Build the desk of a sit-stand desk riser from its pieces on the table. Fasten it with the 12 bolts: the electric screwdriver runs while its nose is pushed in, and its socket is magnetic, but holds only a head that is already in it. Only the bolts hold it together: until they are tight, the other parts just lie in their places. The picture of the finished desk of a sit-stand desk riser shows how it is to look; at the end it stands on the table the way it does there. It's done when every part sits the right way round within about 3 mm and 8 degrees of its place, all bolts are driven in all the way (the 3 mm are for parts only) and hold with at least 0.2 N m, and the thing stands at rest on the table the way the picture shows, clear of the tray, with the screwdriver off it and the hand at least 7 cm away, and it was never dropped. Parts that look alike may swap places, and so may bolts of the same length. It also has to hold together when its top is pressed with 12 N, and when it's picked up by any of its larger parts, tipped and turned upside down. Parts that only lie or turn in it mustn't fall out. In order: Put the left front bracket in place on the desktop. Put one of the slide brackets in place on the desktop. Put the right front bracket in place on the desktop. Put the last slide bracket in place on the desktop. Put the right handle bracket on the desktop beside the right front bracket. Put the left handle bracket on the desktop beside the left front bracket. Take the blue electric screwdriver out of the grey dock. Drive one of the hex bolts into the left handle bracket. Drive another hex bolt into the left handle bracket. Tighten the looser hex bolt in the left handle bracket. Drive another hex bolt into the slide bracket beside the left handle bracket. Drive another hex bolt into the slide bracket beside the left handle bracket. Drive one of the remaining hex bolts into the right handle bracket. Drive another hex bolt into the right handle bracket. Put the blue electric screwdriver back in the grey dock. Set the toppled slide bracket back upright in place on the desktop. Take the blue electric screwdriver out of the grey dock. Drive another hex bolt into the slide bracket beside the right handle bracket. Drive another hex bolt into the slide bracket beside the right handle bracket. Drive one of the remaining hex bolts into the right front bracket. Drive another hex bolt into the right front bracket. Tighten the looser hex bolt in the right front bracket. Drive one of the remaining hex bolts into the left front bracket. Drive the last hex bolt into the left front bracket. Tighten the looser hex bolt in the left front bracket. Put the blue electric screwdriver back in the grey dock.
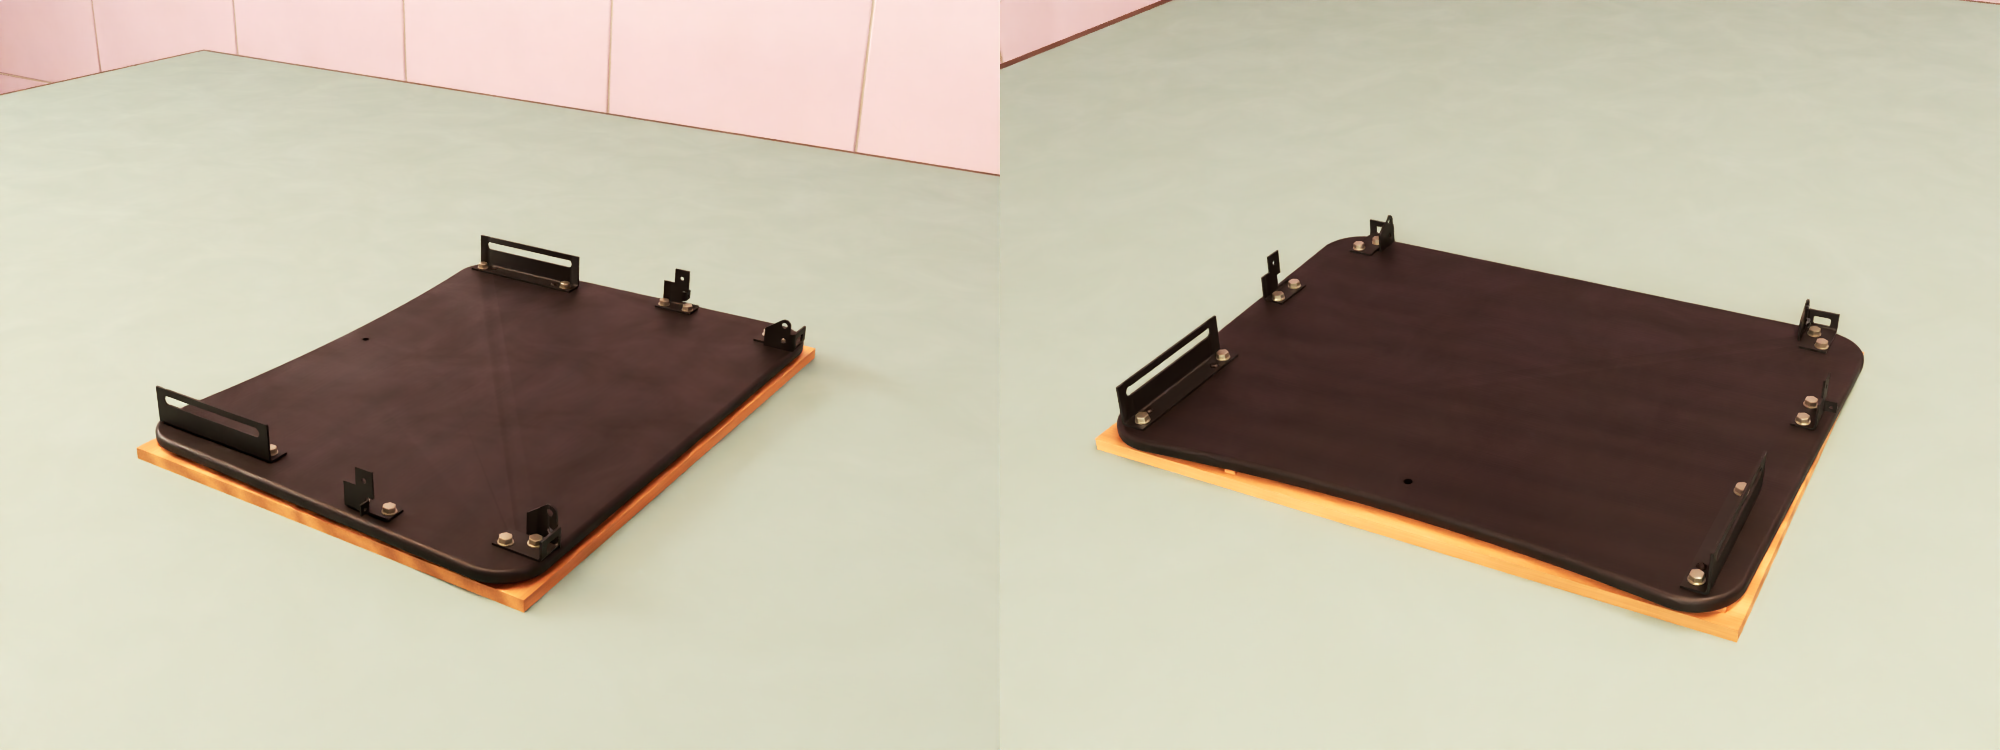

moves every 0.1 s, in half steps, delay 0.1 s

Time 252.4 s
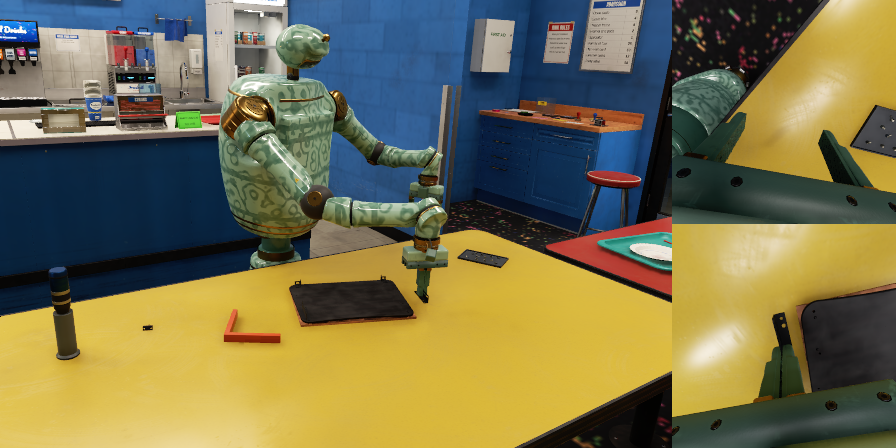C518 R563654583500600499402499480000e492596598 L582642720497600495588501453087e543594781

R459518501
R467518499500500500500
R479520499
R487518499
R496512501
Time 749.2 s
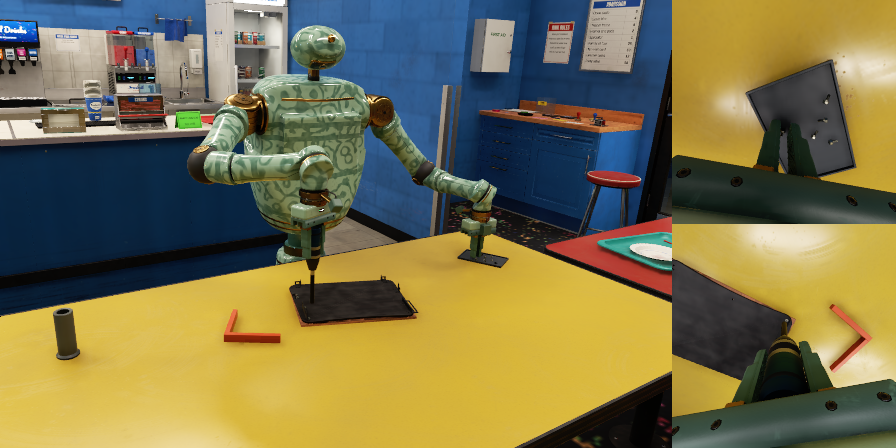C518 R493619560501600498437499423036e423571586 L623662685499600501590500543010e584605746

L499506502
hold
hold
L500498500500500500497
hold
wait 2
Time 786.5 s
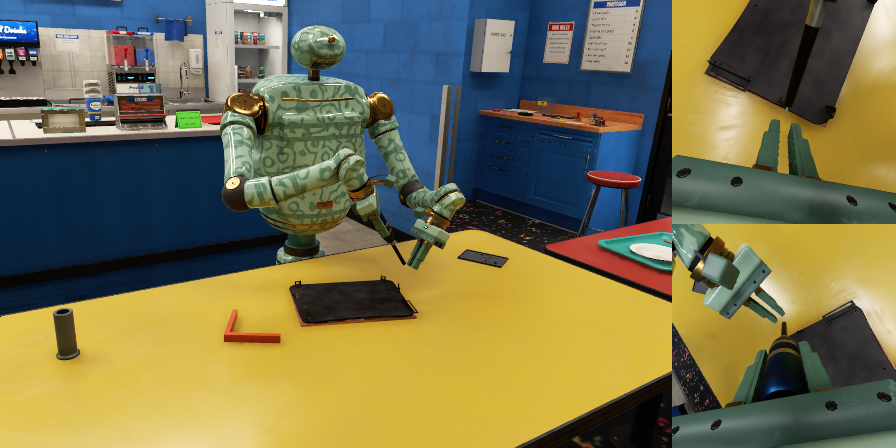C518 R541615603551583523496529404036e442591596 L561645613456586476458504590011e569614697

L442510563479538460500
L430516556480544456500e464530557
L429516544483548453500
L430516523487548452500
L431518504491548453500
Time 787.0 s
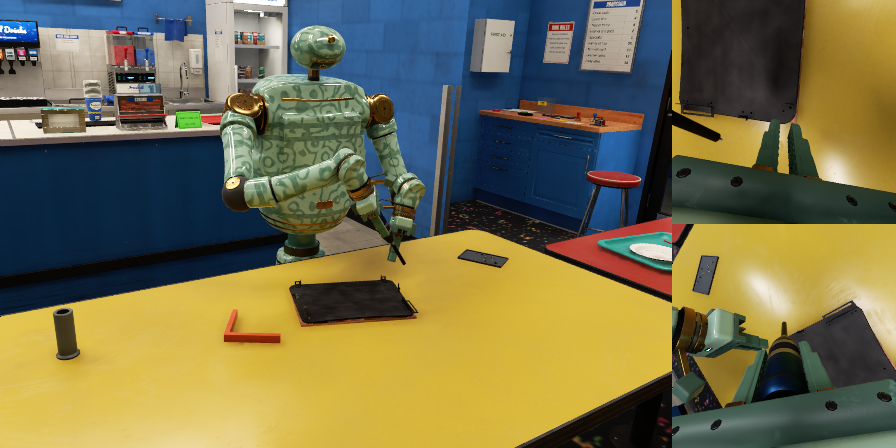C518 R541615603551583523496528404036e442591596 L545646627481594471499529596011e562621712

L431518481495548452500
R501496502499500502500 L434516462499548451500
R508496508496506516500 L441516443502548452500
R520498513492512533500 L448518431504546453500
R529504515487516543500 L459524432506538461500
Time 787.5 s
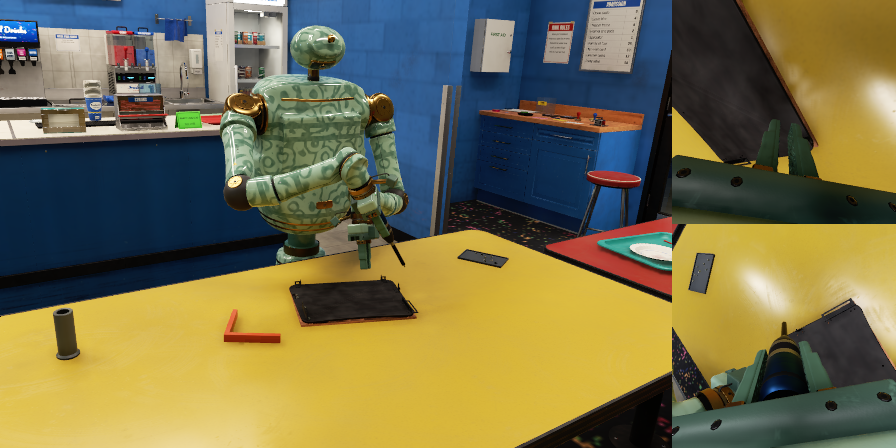C518 R541615604547586521493527404036e445589595 L526652620512595470554520582011e554620699

R532510518485518545500 L470528444506528469500e479468429
R532514520485518543500 L483530469504516482500
R530516519483516538500e596460534 L495526489501506496500
R523512517486512526500 L499516498
R513506511492508517500 L501508502
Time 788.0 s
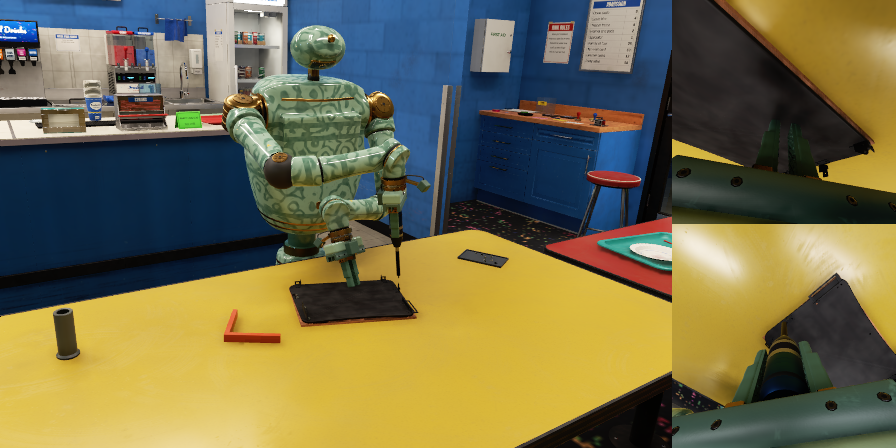C518 R550620608509600503471506405036e472575598 L519660608528591470574500568011e548614684

R503502505
hold
hold
R500498500500500500500
hold
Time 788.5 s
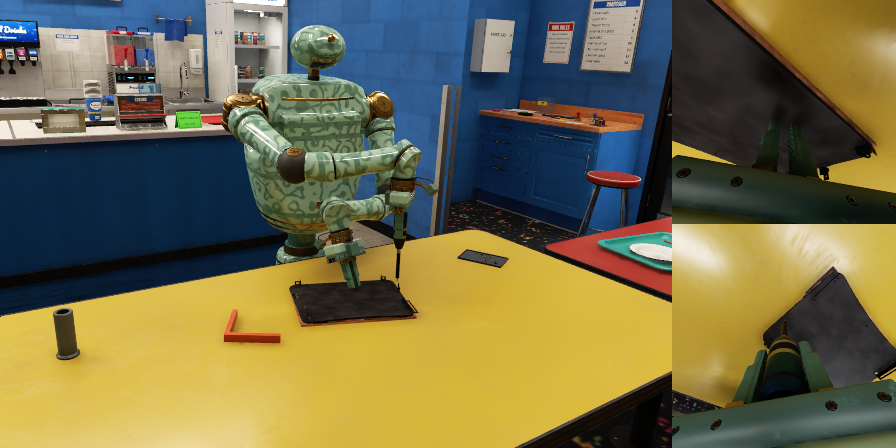C518 R551622609502600499467500406036e477573601 L519660608528591469574501568011e548614684

hold
hold
hold
hold
hold
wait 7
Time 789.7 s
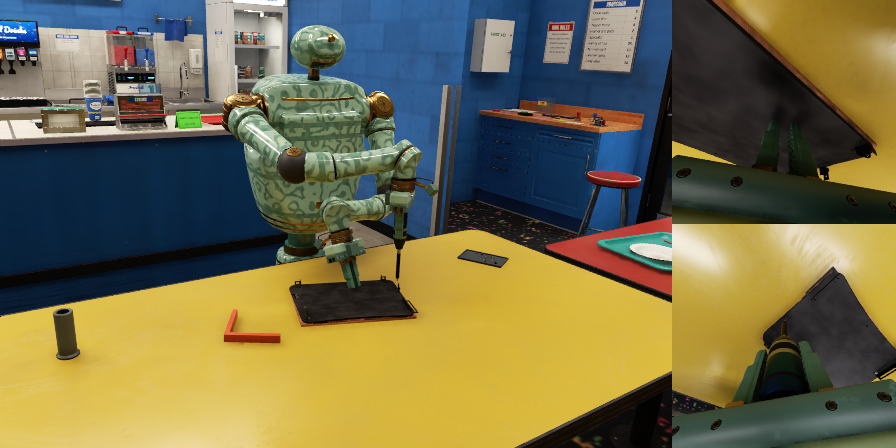C518 R551622609502600499467500406036e477573601 L519660608528591469574501568011e548614684

hold
hold
hold
hold
hold
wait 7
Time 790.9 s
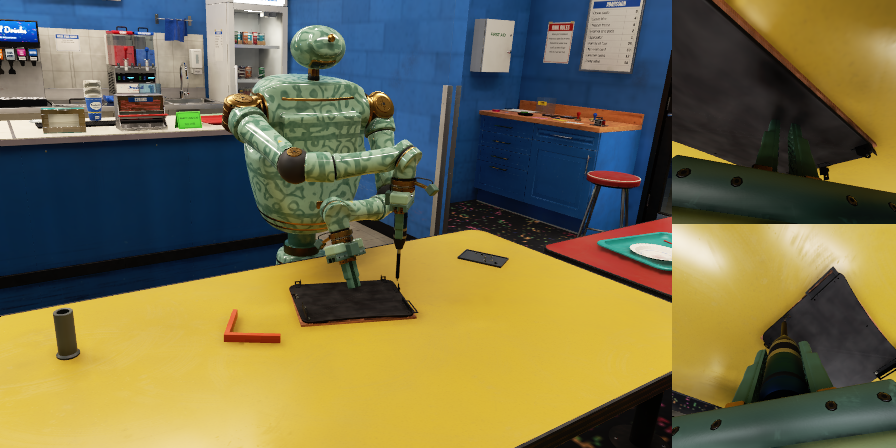C518 R551622609502600499467500406036e477573601 L519660608528591469574501568011e548614684

hold
hold
hold
hold
hold
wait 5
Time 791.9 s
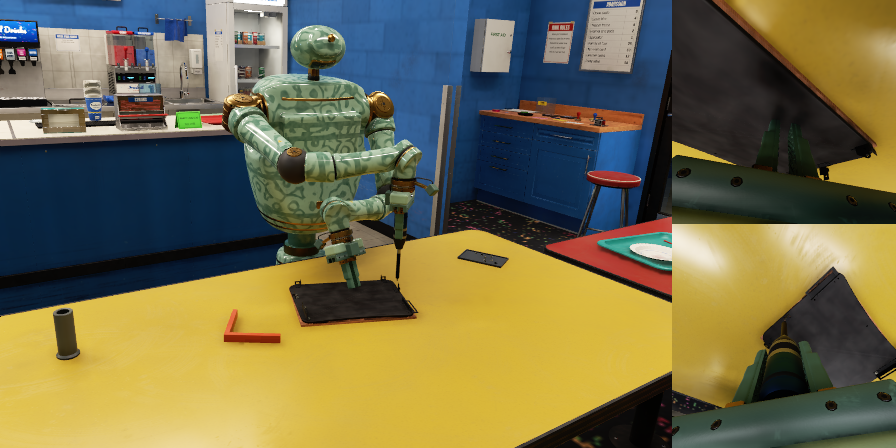C518 R551622609502600499467500406036e477573601 L519660608528591469574501568011e548614684

hold
hold
hold
hold
hold
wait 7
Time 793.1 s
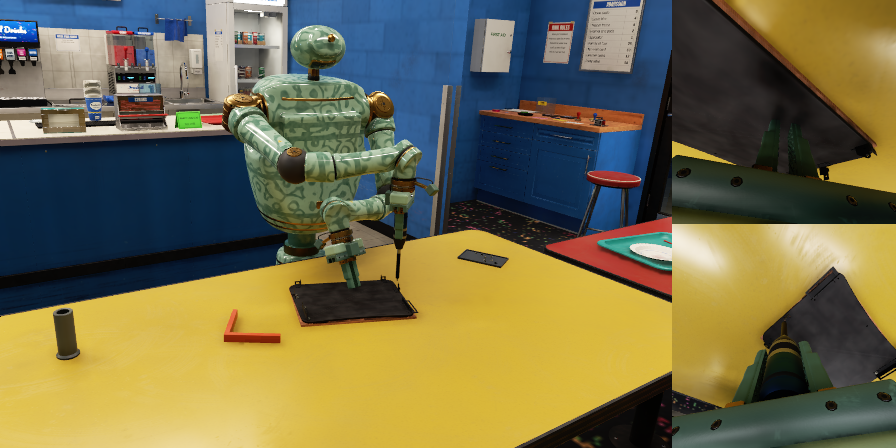C518 R551622609502600499467500406036e477573601 L519660608528591469574501568011e548614684

hold
hold
hold
hold
hold
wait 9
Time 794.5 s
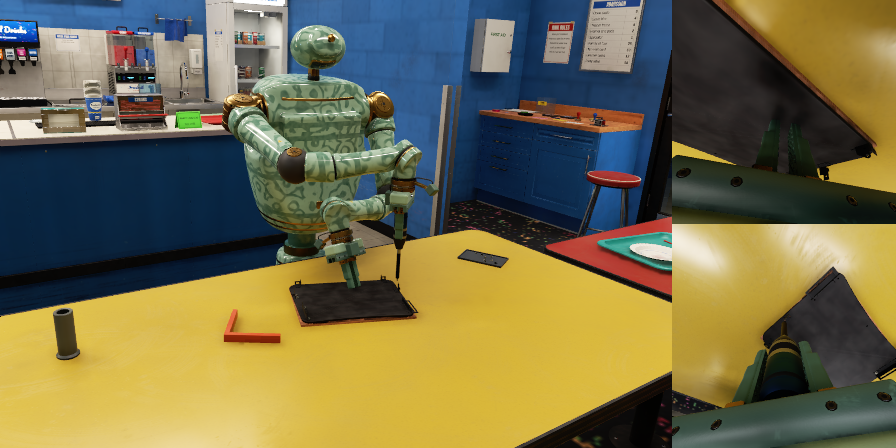C518 R551622609502600499467500406036e477573601 L519660608528591469574501568011e548614684

hold
hold
hold
hold
hold
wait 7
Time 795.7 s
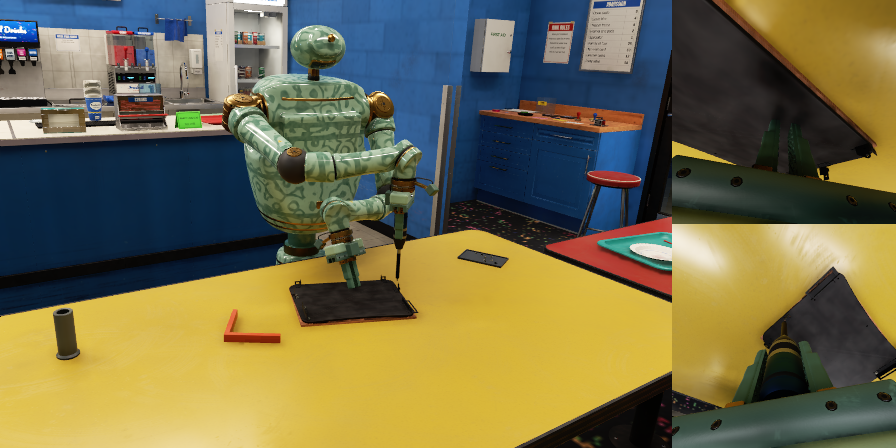C518 R551622609502600499467500406036e477573601 L519660608528591469574501568011e548614684

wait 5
R498498501
R498500501
R496504501
R494506502
R494508502
R494508502
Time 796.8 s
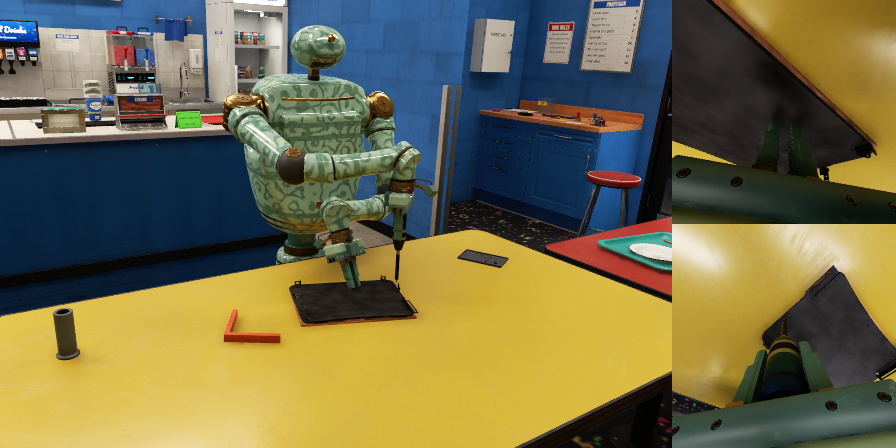C518 R551623609502600499467500406036e477573601 L519660608528591469574501568011e548614684

R496508501
R498508501
R498508501
R500506500
R500506500
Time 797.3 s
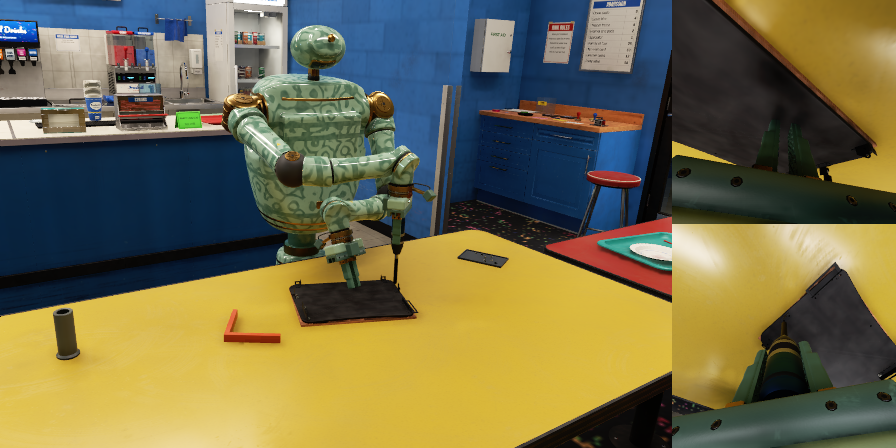C518 R550626609502600499467500406036e476575601 L519660608528591469574501568011e548614684

R501506502
R501504502
R500502500
R500502500
R500502500
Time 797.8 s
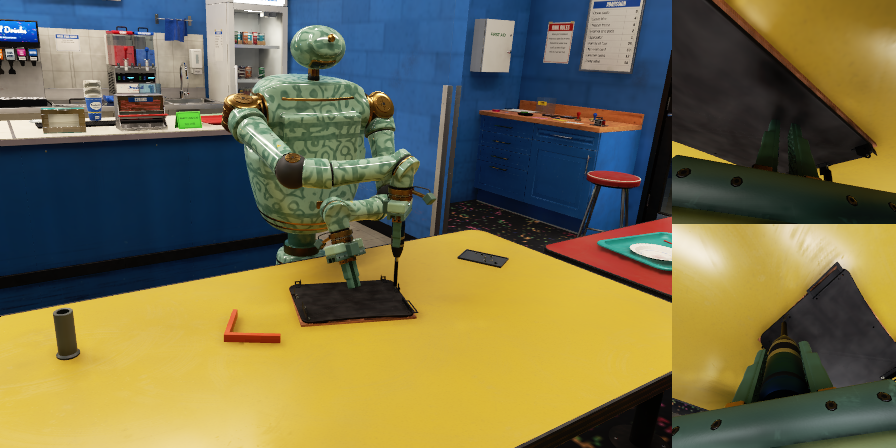C518 R550628609502600499467500406036e476576602 L519660608528591469574501568011e548614684

R500502500
R500502500
R500502500
R498502501
R499502502
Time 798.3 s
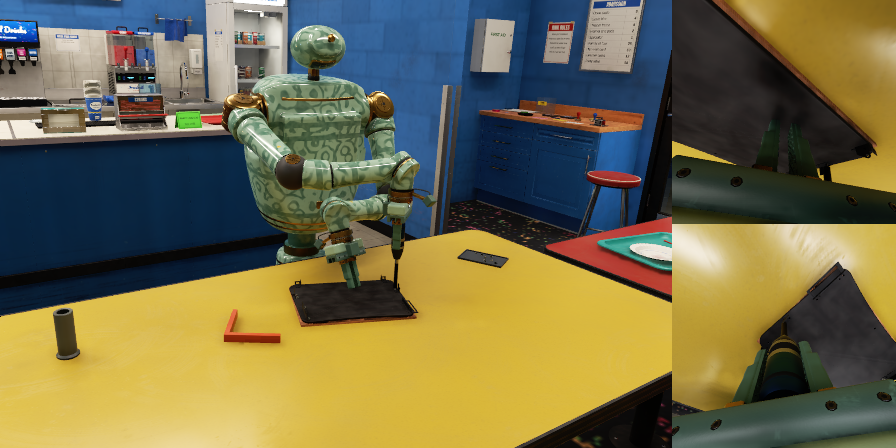C518 R550629609502600499467500406036e476577602 L519660608528591469574501568011e548614684

hold
R500498500 L500500500500500500500
hold
hold
hold
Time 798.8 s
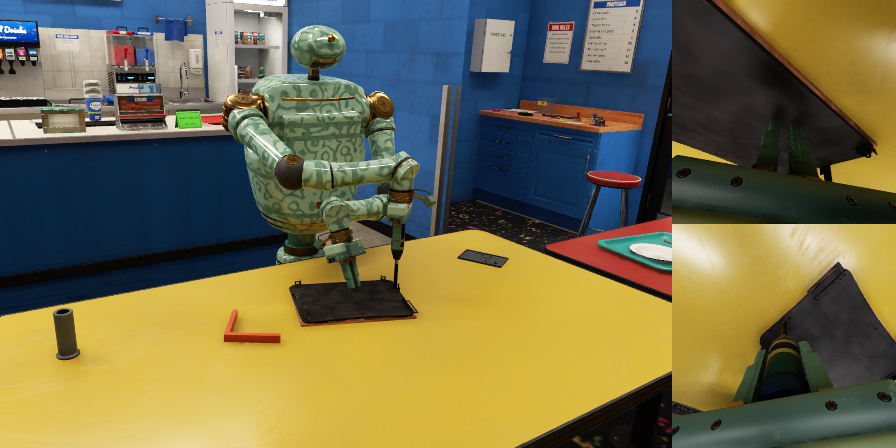C518 R550630609502600499467500406036e476577602 L519660608528591469574500567011e548614684

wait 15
R501498502 L498502501
R501500502 L498504501
R501504502
R498508501500500500500
R498510501
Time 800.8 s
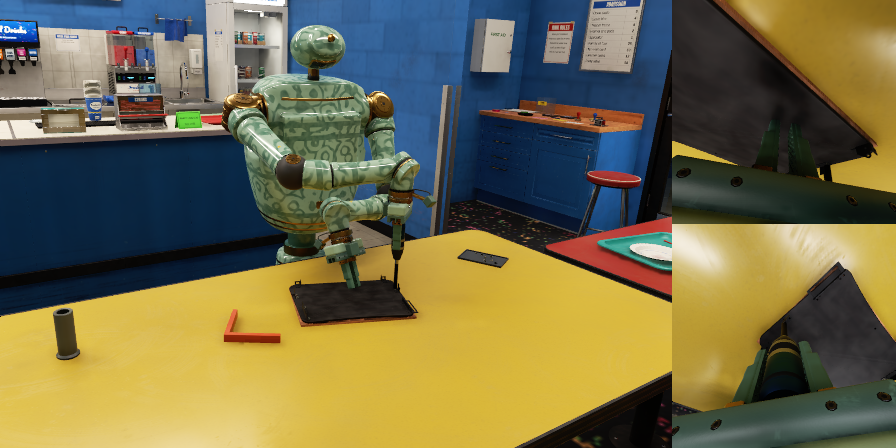C518 R550630609502600499467499406036e476577603 L519660608528591469574501568012e548614684

R500510500
hold
R498508501
hold
hold
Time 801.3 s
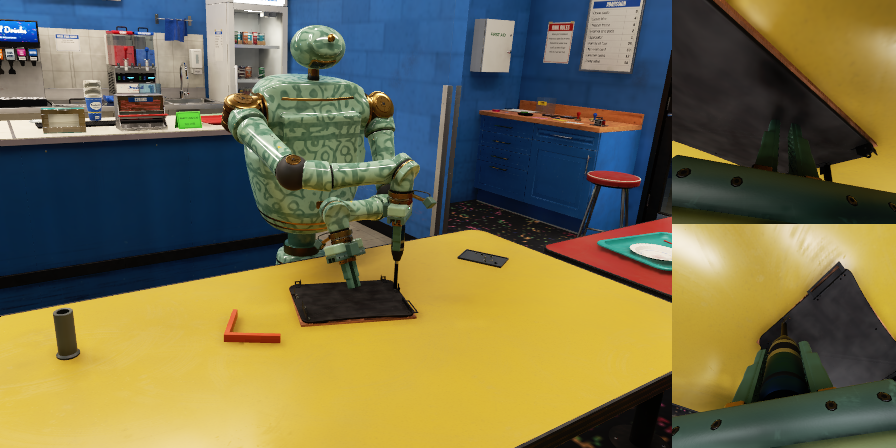C518 R550630609502600499467499406036e476578603 L519660608528591469574501568012e548614684

hold
hold
hold
hold
hold
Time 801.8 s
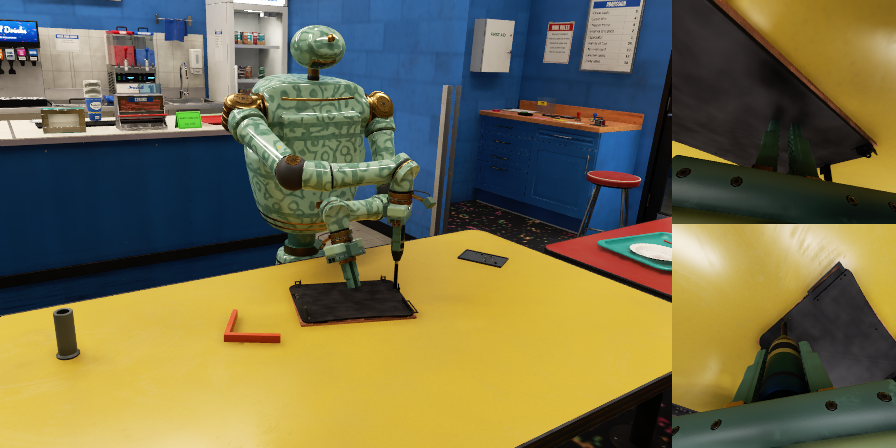C518 R550631609502600499467500406036e476578603 L519660608528591469574501568011e548614684

hold
hold
hold
hold
hold
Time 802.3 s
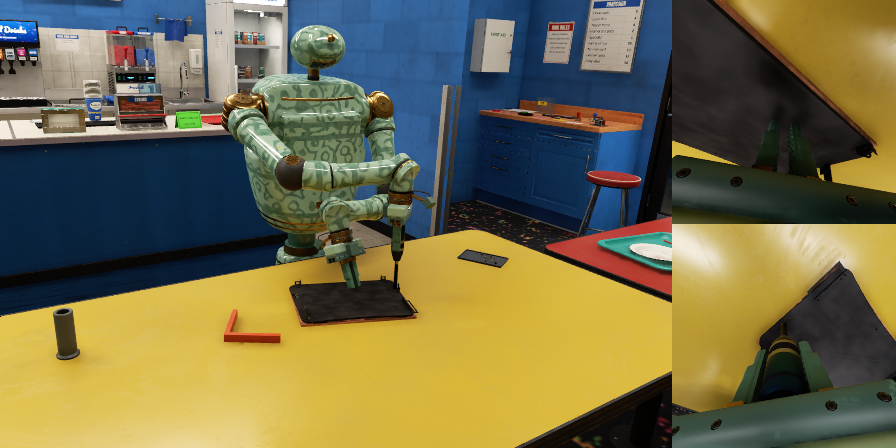C518 R550631609502600499467500406036e476578603 L519660608528591469574501568011e548614684

hold
hold
hold
hold
hold
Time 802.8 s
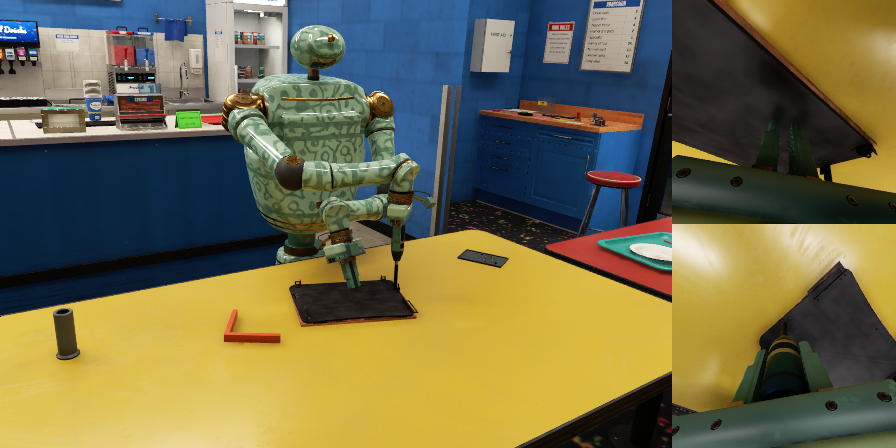C518 R550631609502600499467500406036e476578603 L519660608528591469574501568011e548614684

hold
hold
hold
hold
hold
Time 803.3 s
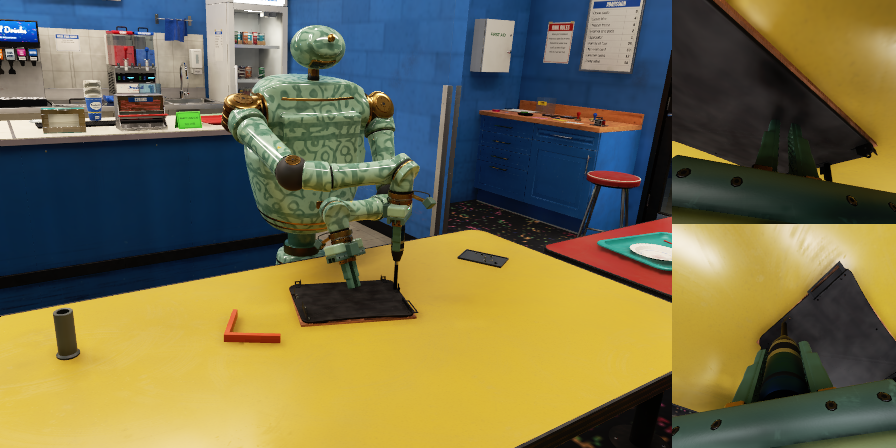C518 R550631609502600499467500406036e476578603 L519660608528591469574501568011e548614684

hold
hold
hold
hold
hold
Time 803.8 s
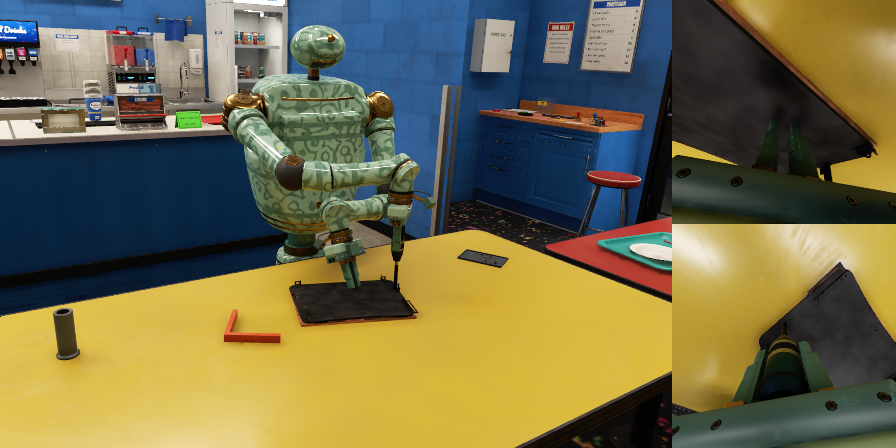C518 R550631609502600499468500405036e476578603 L519660608528591469574501568011e548614684

hold
hold
hold
hold
hold
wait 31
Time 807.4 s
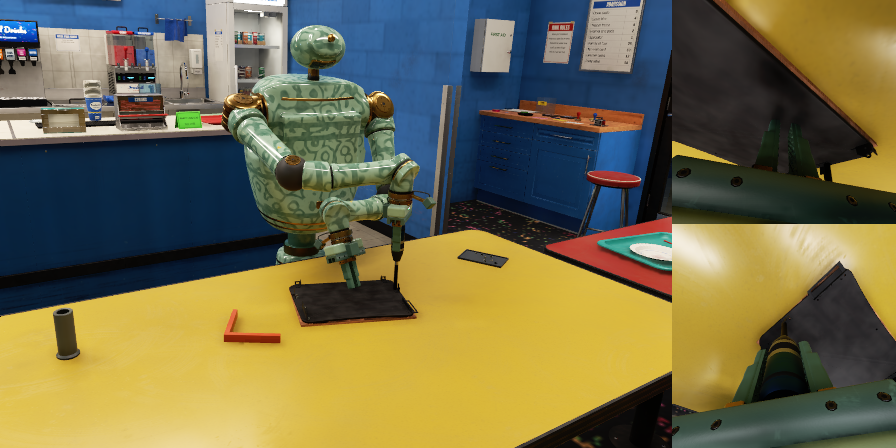C518 R550631609502600499467500406036e476578603 L519660608528591469574501568011e548614684

hold
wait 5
R498504501
R498494501
R498478501
R496448499
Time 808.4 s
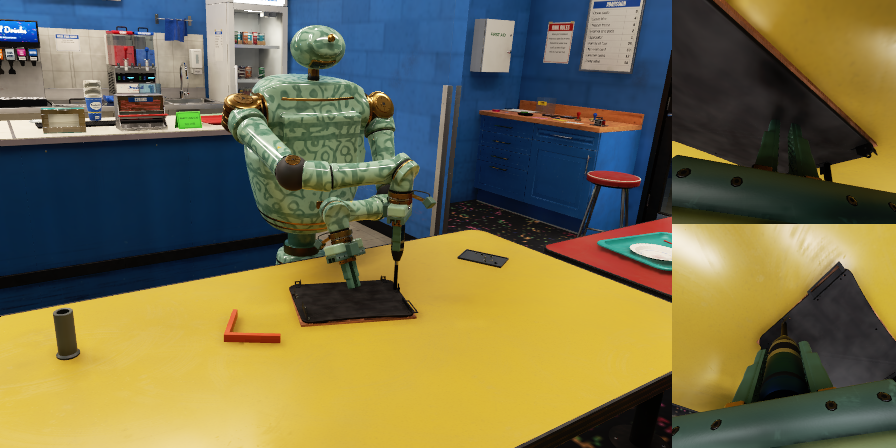C518 R550630609502600499467500406036e476578603 L519660608528591469574501568011e548614684

R494424500
R494444500
hold
R500496500 L501496502
L501488504
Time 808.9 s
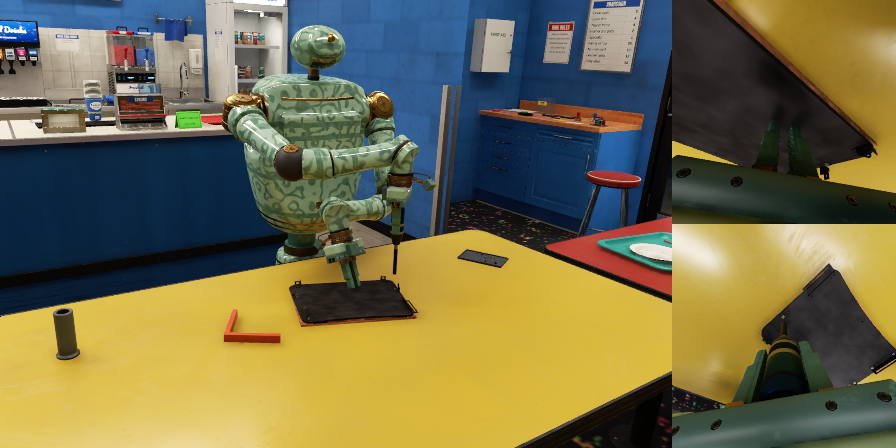C518 R549619609502600499467500406036e476570599 L519660608528591469574500568011e548614684

L510474514501496502500
L522464529501492502500
L538470550501488502500
L553484567501482504500e525524562
L562492578503480503500
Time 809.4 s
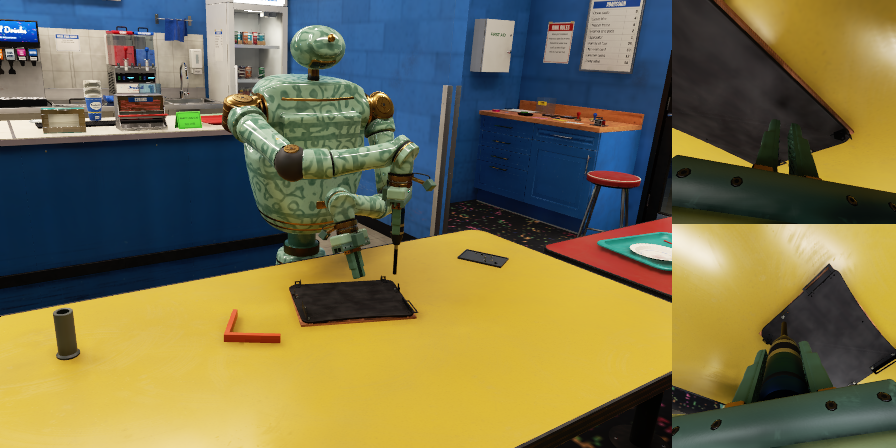C518 R549619609502600499467500406036e476570599 L524654615528592471570502571011e550617690

L569496581503478503500e529520577
L570498583503476503500
L570498585503476503500e526510582
L572498584503474503500
L574500582503472503496e525498578
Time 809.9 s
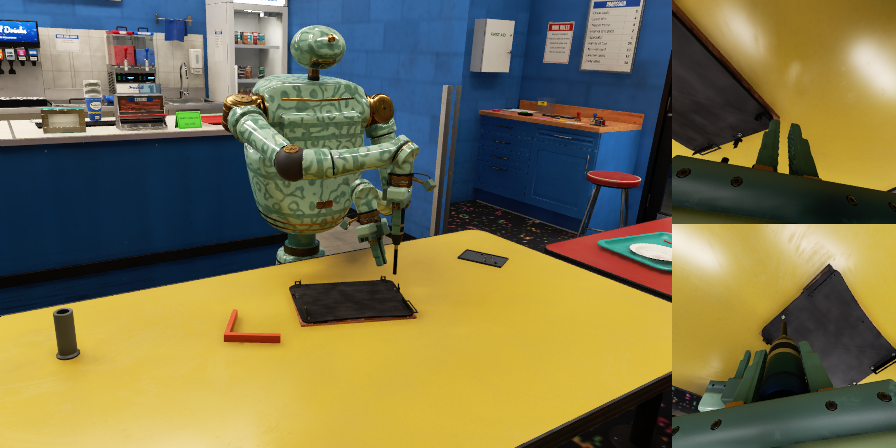C518 R549619609502600499467500406036e476570599 L542652636528593478554503584011e558622712

L576502581502470501500
L577500579502468501500e526490574
L580498574504466501500
L584496566504466501500e523482556
L591496554502466501500
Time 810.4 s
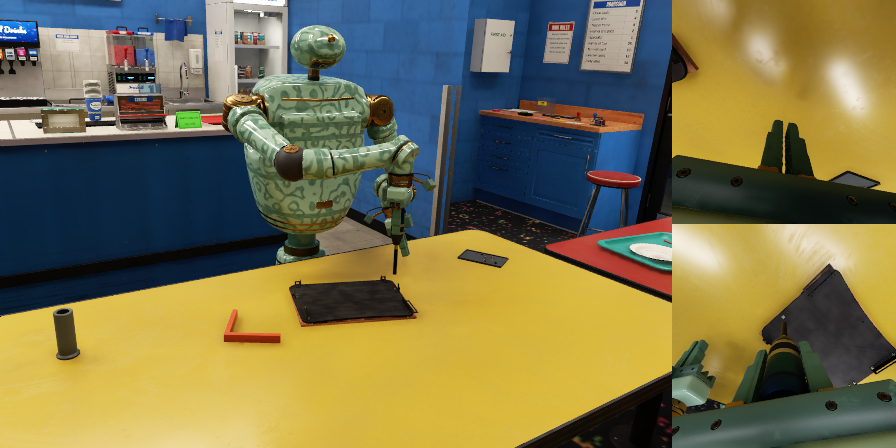C518 R549619609502600499467500406036e476571599 L563652657530595488528503596005e565620733

L598496540502466499500
L601500529502466499500e533482514
L601502522502468499500
L603504520501470498500
L603506520501472498500
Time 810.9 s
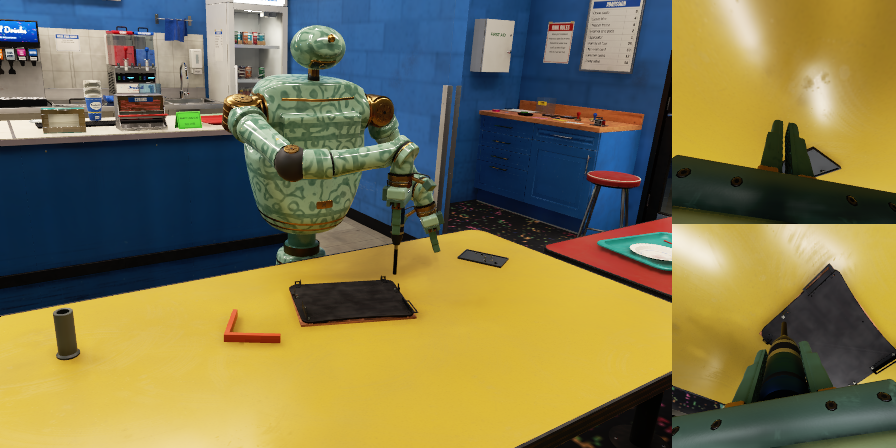C518 R549619609502600499467500406036e476571599 L591652668531595500497501600005e574614740

L602508518501474498500
L604510516501476498500
L606514515501478496500e534476489
L604516516501480496500
L600516517501480496500
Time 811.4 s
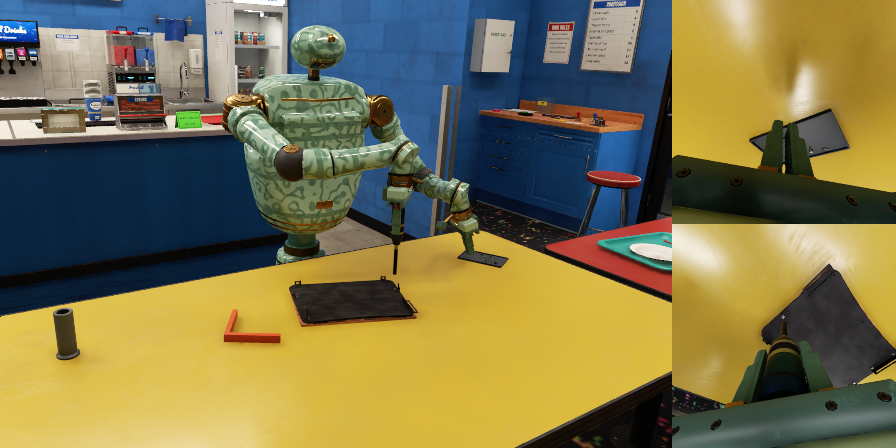C518 R549619609502600499467500406036e476570599 L620655672532594509472500596005e583609738

L591516515501482496500
L571510510499486496500
L545504505499492496500
L521500503
hold
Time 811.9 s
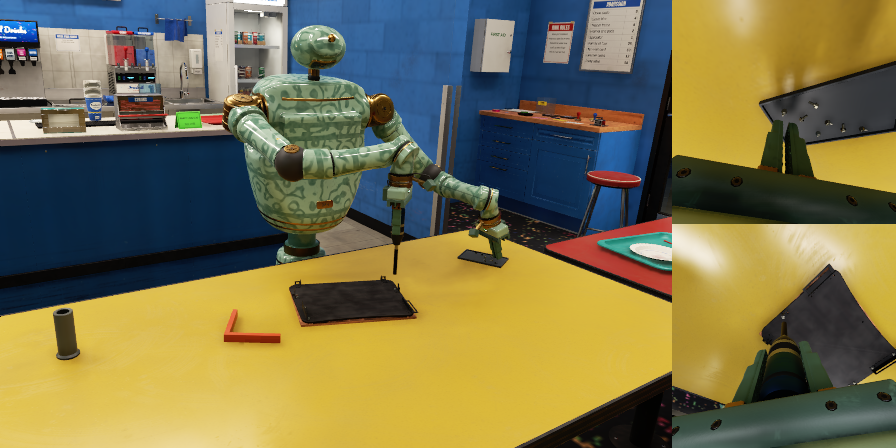C518 R549619609502600499467500406036e476570599 L642659676532594515458500591005e588605732

L500500500499500498500
hold
hold
L498498501
hold
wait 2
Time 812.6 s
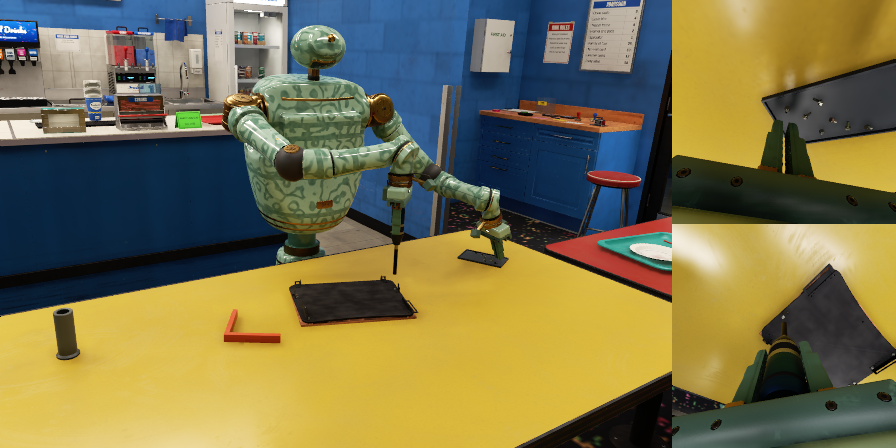C518 R549619609502600499467500406036e476570599 L643659676533593515458501591005e588605732

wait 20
L498500501
L498508499
L495518495
L495518497500502500500
L498514501
L499508502
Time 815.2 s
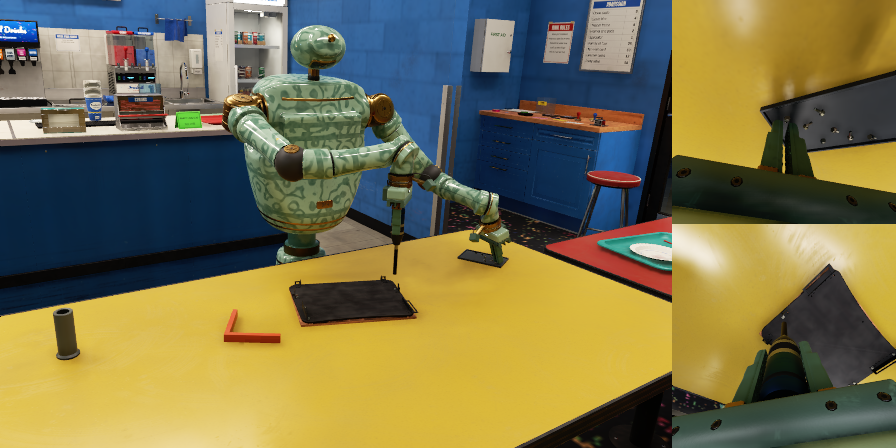C518 R549619609502600499467500406036e476570599 L642663675533593515458500591005e588606731

hold
hold
hold
hold
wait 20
L498500501500500500495
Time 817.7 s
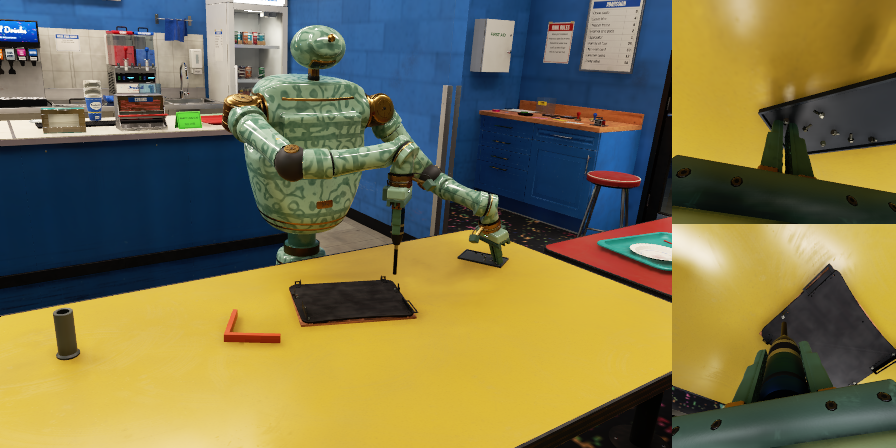C518 R549619609502600499467500406036e476570599 L642663675533593515458500591005e588606731

hold
hold
hold
hold
hold
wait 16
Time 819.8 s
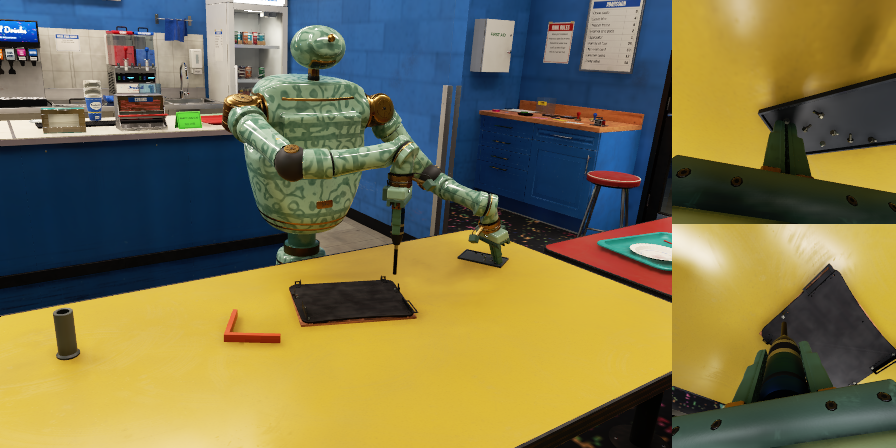C518 R549619609502600499467500406036e476570599 L642663675533593515458500591001e587606731

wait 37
L500498500
L500494500
L498482501
L491464498499500502500
L480454489497500505500
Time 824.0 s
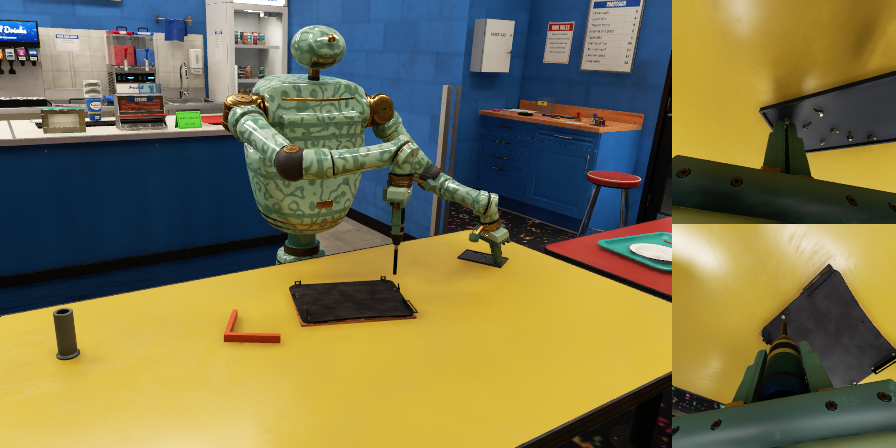C518 R549619609502600499467500406036e476570599 L642662675533593515458501591001e588606732

L461458471495498512500
L442468453493498519500e494508471
L428480439490498523500
R501496502501500498500 L417490431488498526500
R501490502504500493500 L415494430488498526500
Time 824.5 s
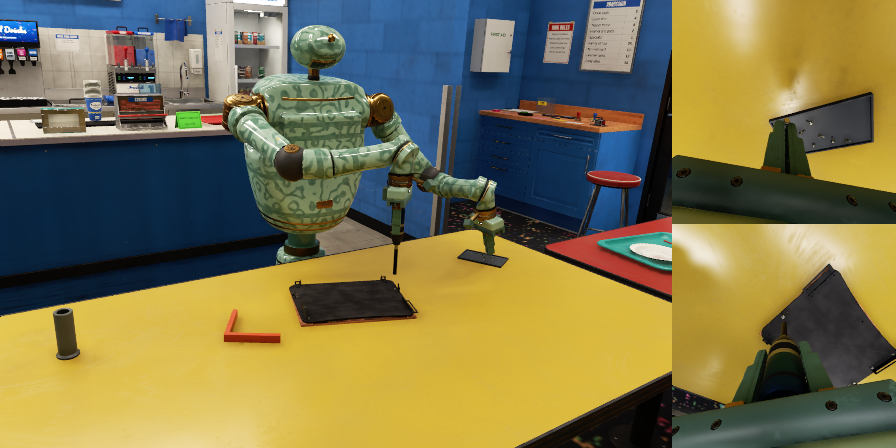C518 R549619609502600499467500406036e476570599 L629652666521597509457501591001e586607727

R505482503508500483500 L415496430486498526500
R511476503515500469500 L413500430486500526500
R516470504520500459500 L415498432486500526500
R518472506523500454500 L418494433489498528500
R521480509521502455500 L418488435489498528500
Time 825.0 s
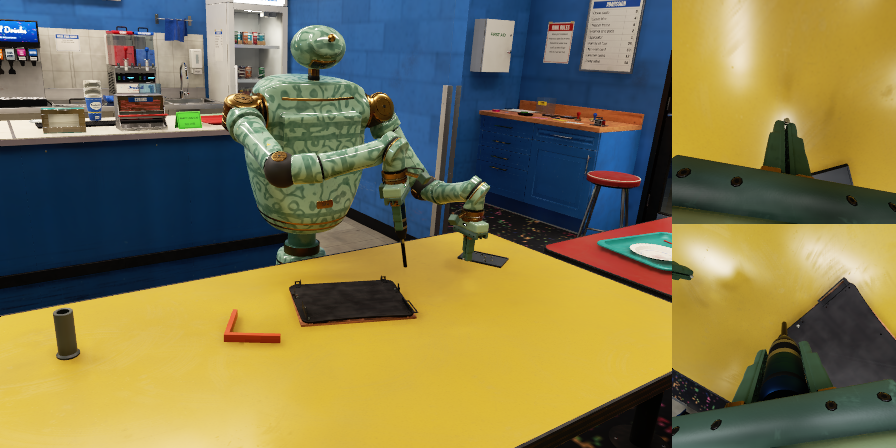C518 R552614610523597510469517407036e468576596 L606651646496600497456501590001e580611715

R521490509517502464500e464558514 L420486434486498526500
R517498508514500474500 L422484434486498526500
R512506507508500485500 L425486435488500524500e472504456
R507506504502500493500 L433486443489500522500
L450488460492498517500
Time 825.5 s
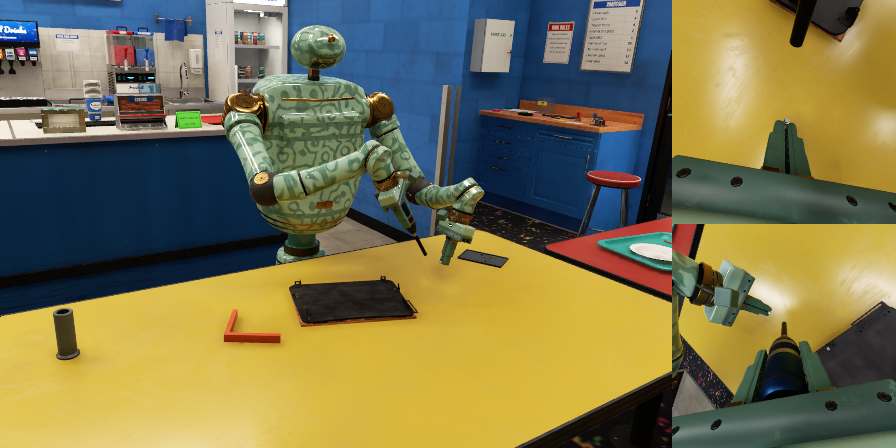C518 R557612612550584523476539411036e459588599 L585648628472595486455500589001e574612703

L469492477494498510500
L485498492
L496500499
hold
hold
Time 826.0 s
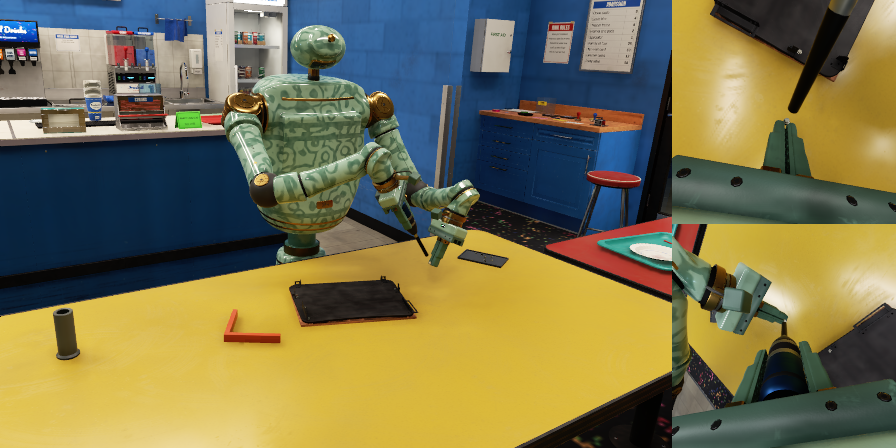C518 R558612612551583523477539411036e459589599 L577647622464592482454500589001e571613699

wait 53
R500500500
R502508501497492497500
R507516502494486493500
R509520502492484494500
R507516502492486494500
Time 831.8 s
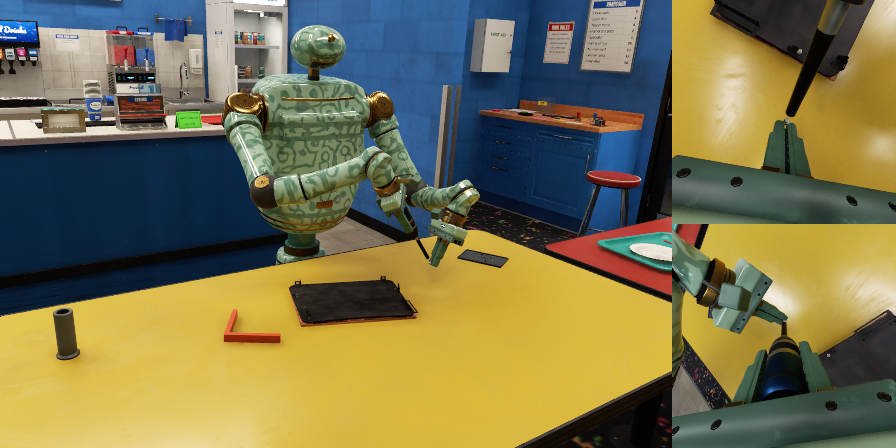C518 R559615612551582524484537408036e460590601 L577647622464592482454500589001e571613699

R502508501495492495500
L500496500
hold
hold
L499500502
hold
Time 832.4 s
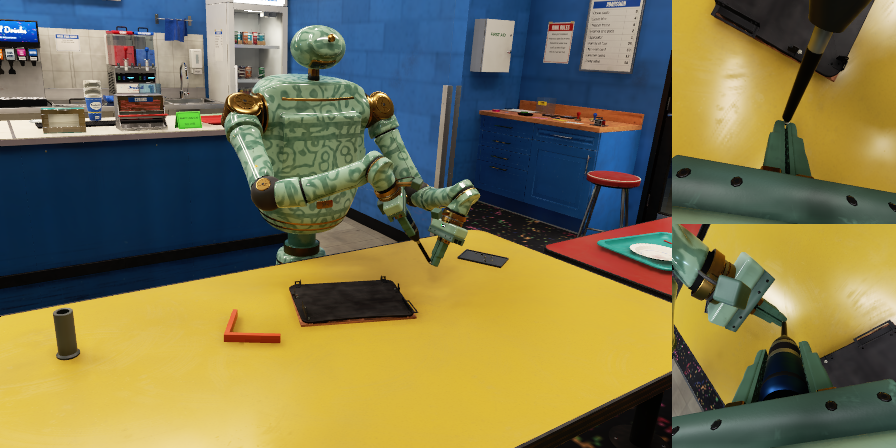C518 R560617612552582524490534407036e460592602 L577646622464592482454500589001e572612699

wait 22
R499498502
R501500504
R501502504
R503504505500498500500
R503504505498494499500
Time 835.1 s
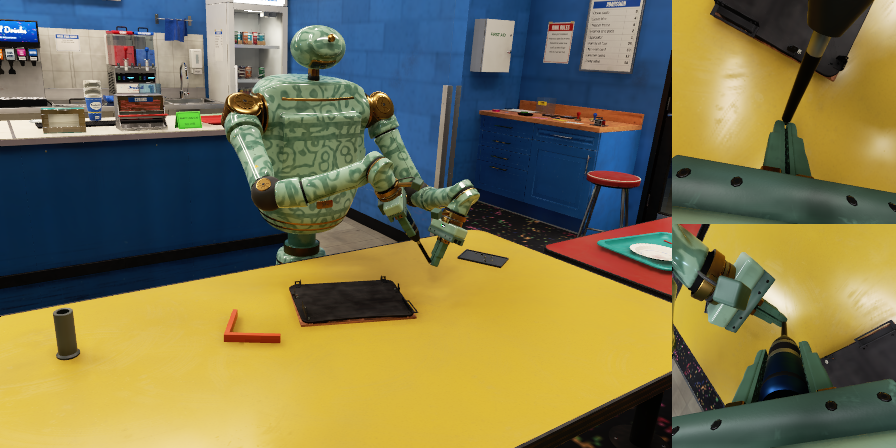C518 R560618613552582524490534407036e460592602 L577647622464592482454500589001e572613699

R503504503495492497500
R501502502498496499500
R501500502502504501500
R501498502507512502500
R501498502507512502500
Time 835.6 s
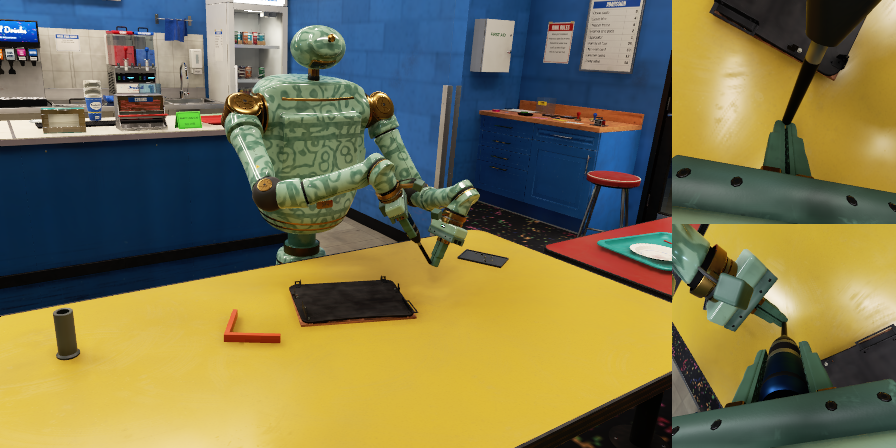C518 R561619613552582525492533406036e461592603 L577647622465592482454500589001e572613699

R501500504498496499500
R501500504488478493500
R501500502480468489500
R501500502478462487500
R501500502482468488500
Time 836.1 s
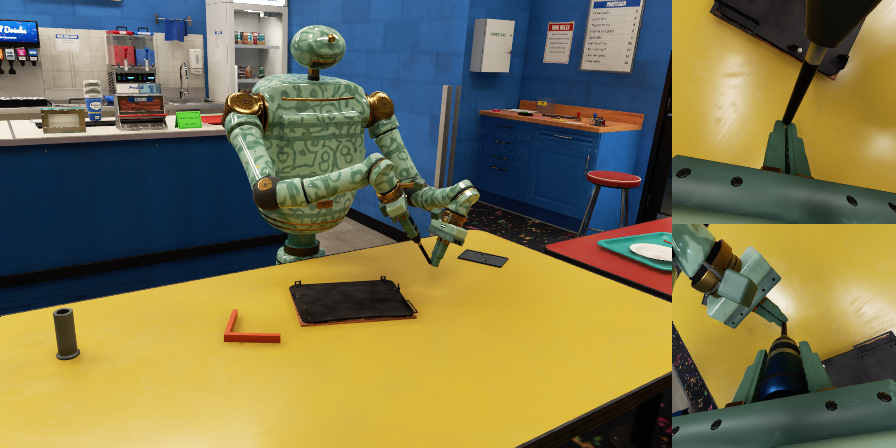C518 R561619614552582525502528404036e461592602 L578647622465592482454500589001e572613699

R501500502488480493500
R501498502495490495500
hold
hold
hold
